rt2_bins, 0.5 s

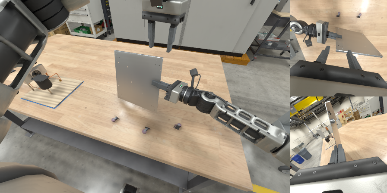R 499 101 177, 29 96 -4, 92 -28 -28, 1. L 506 95 331, 0 0 -100, 25 97 0, 55. Base. Head 18 46. Camera 117 24 495, 66 21 -72, 30 -95 0

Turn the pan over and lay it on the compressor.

0 130 128 129 149 197 131 255 128 128 128 128 128 128 128 128 128 128 128 128
